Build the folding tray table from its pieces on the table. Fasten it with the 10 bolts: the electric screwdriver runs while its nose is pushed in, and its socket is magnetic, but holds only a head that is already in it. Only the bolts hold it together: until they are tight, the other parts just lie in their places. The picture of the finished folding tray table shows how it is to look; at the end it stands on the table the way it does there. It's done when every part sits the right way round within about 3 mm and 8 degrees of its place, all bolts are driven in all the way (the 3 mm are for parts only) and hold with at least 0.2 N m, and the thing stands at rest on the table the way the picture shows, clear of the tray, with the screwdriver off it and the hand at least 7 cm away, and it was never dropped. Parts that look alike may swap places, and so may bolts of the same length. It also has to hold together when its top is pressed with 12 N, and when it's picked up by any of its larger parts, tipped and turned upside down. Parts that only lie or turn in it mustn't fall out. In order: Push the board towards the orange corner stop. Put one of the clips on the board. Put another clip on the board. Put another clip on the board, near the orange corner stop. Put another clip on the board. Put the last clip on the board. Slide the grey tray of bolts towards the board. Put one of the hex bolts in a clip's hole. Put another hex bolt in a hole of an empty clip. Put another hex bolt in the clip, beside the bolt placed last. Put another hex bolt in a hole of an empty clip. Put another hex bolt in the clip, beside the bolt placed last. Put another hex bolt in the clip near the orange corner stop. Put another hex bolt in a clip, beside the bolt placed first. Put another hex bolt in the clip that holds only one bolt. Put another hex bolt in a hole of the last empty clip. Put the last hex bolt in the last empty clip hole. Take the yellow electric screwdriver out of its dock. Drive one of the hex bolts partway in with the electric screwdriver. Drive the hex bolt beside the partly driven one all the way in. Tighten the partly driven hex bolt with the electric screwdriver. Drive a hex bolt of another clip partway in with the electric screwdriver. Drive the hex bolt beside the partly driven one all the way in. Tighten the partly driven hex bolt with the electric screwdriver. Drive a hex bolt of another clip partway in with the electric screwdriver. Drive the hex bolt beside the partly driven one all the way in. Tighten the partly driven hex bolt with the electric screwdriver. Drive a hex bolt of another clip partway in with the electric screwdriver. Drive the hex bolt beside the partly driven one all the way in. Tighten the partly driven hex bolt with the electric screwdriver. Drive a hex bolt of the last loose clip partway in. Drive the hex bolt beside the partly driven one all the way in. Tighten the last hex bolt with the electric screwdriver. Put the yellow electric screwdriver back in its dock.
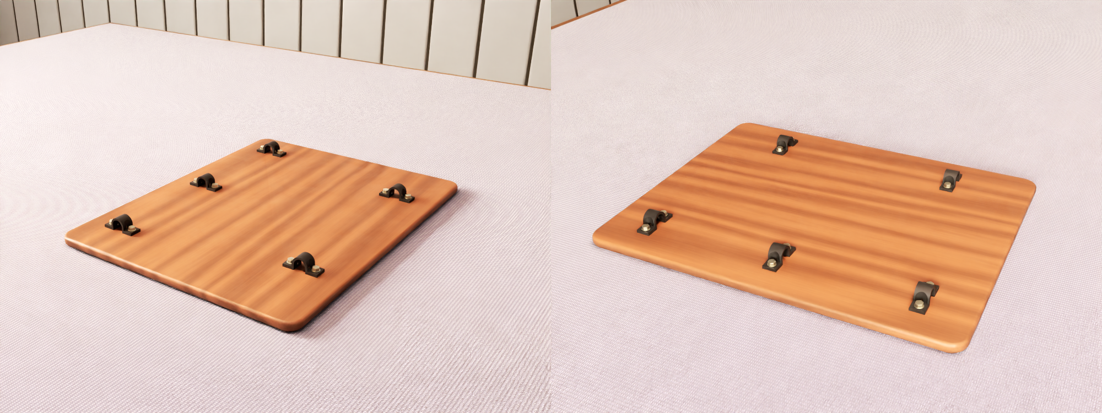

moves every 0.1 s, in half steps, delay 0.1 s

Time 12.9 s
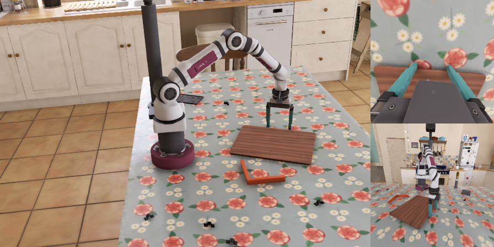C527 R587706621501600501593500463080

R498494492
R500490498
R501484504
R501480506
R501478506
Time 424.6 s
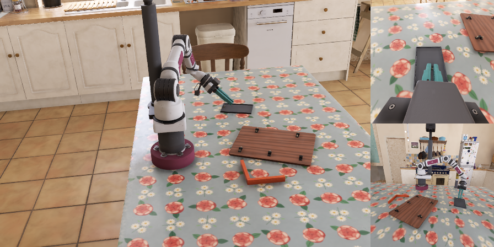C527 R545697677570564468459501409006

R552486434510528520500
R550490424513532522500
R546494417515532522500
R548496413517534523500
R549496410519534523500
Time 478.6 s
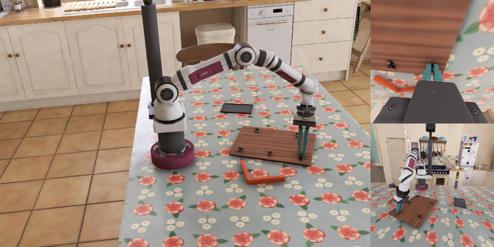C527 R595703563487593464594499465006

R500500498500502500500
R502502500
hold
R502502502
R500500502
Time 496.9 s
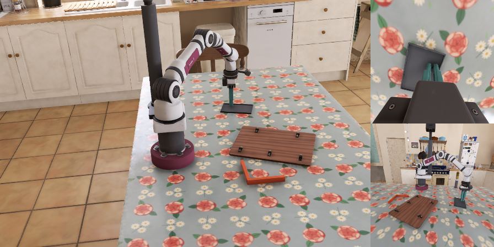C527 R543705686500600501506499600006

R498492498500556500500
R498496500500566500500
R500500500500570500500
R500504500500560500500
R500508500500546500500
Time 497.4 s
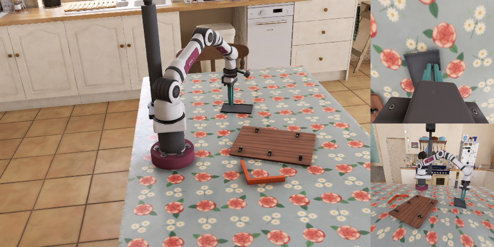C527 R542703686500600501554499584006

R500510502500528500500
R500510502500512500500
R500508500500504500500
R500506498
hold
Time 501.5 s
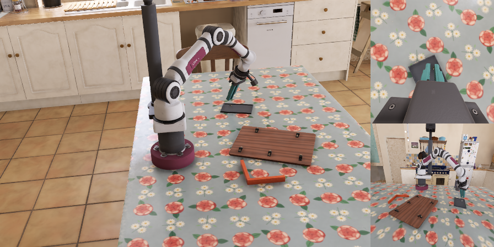C527 R540696687462585536571502571010

R500488508540502535500
R502490508530502525500
R501494506522502516500
hold
R500498500503500504500
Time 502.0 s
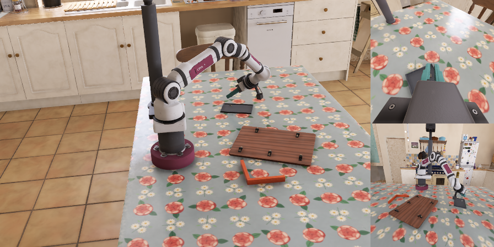C527 R540694689445562556571500570010

R500500500500500502500
hold
hold
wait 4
R500502498
R502506498
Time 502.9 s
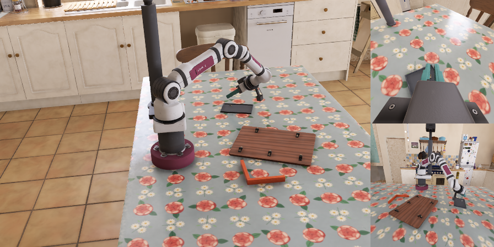C527 R540694689444560557571500570010

R504510497
R504512497
R504510497
R504510497
R501510496
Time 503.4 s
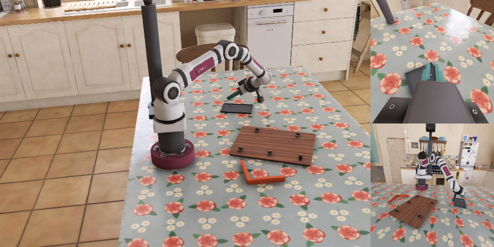C527 R541696688444560557571500570010

R501510496
R504510497
R504510497
R504510497
R504510497
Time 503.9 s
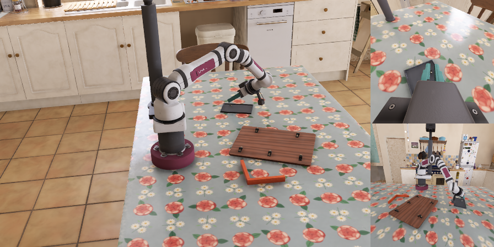C527 R542699687444560557571500570010

R504512497
R502514498
R500512500
R500510500
R500510500
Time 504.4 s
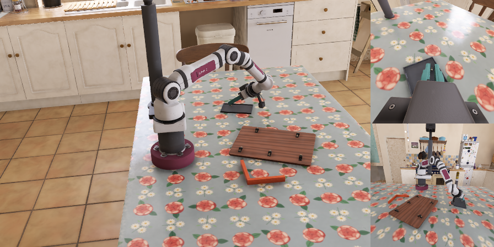C527 R542702687444560557571500570010

R500510500
R500508500
R500506498
R500506498
R500506500
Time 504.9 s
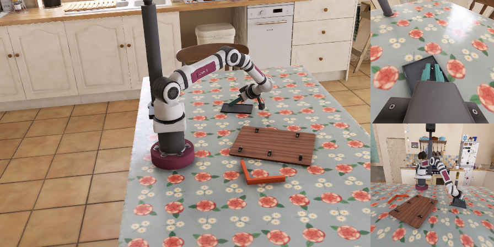C527 R542704687444560557571500570010

R500506500
R500500500
hold
hold
hold
hold
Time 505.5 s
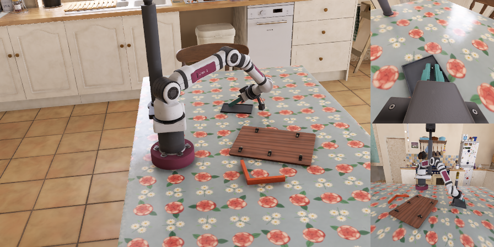C527 R542704687444560557571500570010

hold
hold
hold
hold
R500500500500500500490
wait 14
R500496500
R500490500
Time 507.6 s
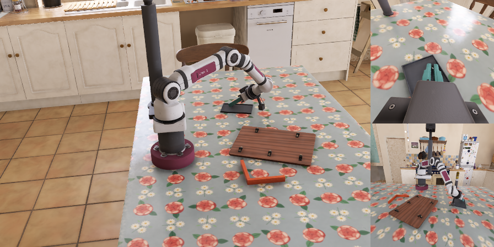C527 R542704687444560557571500570006

R502482498
R504472497498502500500
R512468489493510506500
R527466480486518511500
R546472466477532517500
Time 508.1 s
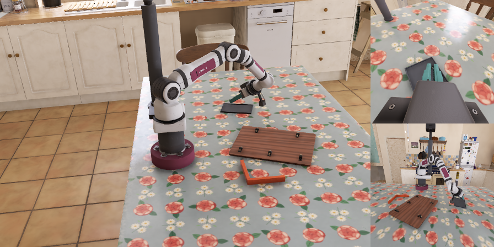C527 R544698685446561558575504566006

R560478453470544522500
R569486439464554526500
R574492432461560530500
R575496426464564532500
R572496422466566532500
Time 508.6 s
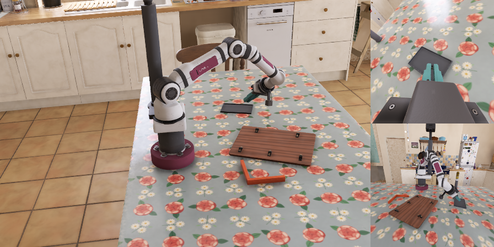C527 R561693671458567561591537521006

R567498419466566533500
R562496416468566533500
R560498412470566533500
R560498412472568534500
R555498409474570534500
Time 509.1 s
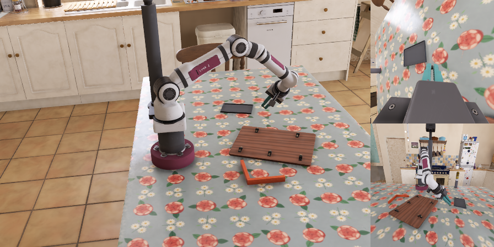C527 R578692649475574562569559457006

R548496406476570533500
R542496404478570533500
R537498403481570535500
R533500401481572535500
R529504402482572534500
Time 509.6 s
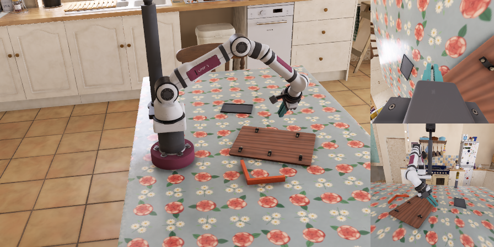C527 R590691624490580559508559420006

R525504401484572534500
R523504401486572533500
R519506404488574531500
R513508405490574531500
R507510405490574531500
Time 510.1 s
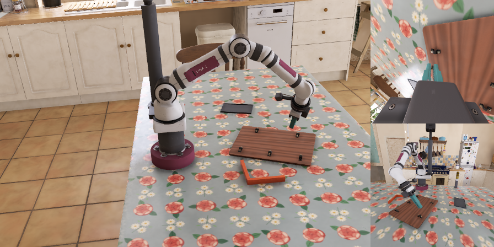C527 R596692599502585552441543432006

R503510403492574530500
R499510404494576530500
R497508405496576529500
R493508405496574529500
R487510405495574527500
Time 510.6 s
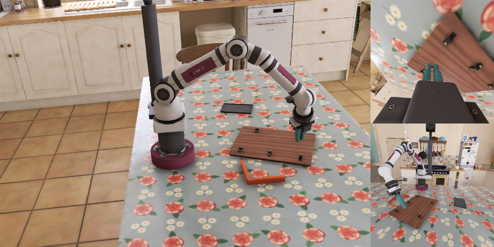C527 R596694571511590543402516493006

R485514415497566523500
R484516432498554519500
R486518452499538515500
R492520471500524508500
R497518486499512504500
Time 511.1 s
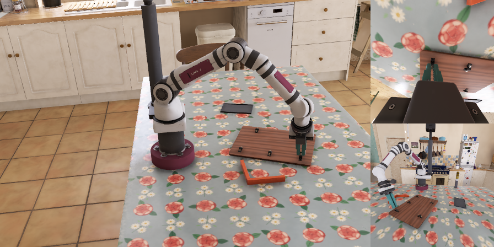C527 R593698556514592537406501534006

R499514496
hold
hold
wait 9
R500502500
hold
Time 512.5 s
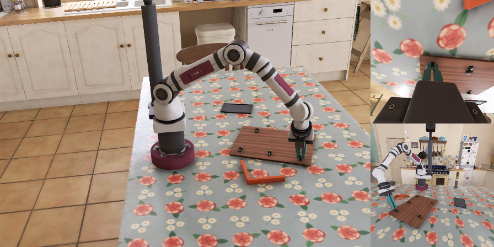C527 R593700555515592536407500537006

R500502500
R498504500
hold
R500502502
R500502502
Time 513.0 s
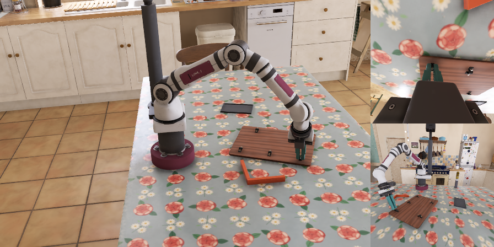C527 R592701555515592536407500537006

R498504500
R498504500
hold
R500502500
R500504500
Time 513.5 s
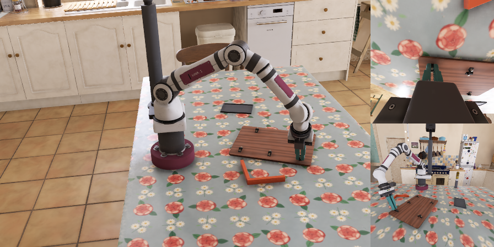C527 R592702555515592536407500537006

hold
hold
hold
hold
hold
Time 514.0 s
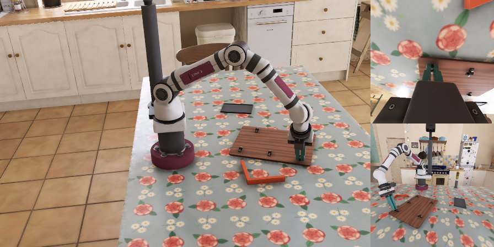C527 R592702555515592536407500537006

hold
hold
hold
hold
hold
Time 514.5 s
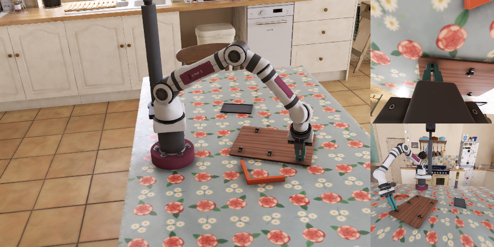C527 R592702555515592536407500537006

hold
hold
R500502500
hold
R500502500
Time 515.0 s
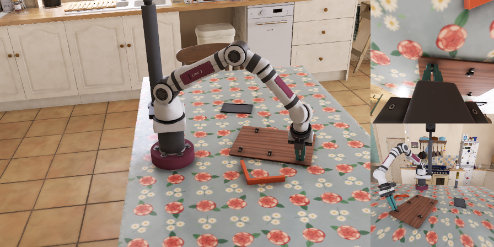C527 R592702555515592536407500537006

R500502500
R500504500
hold
R500502502
R500502502
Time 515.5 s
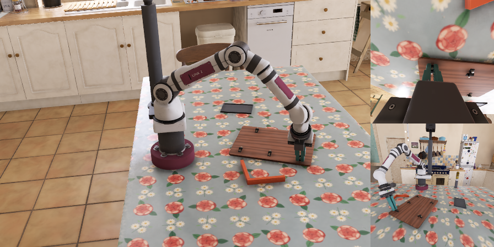C527 R592703555515592536407500537006

hold
R500502500
hold
hold
R500504500
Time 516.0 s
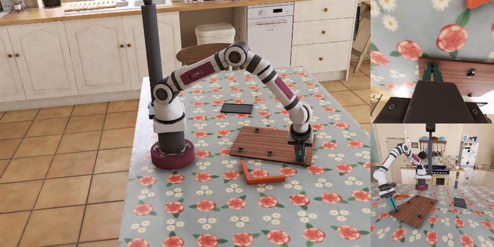C527 R592703555515592536407500537006

hold
hold
hold
hold
hold
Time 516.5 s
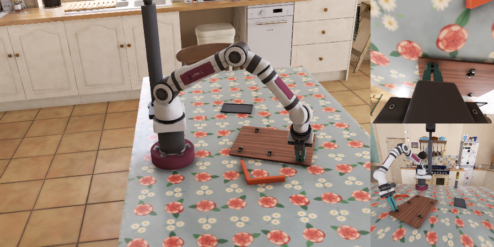C527 R592703555515592536407500537006

hold
hold
hold
hold
hold
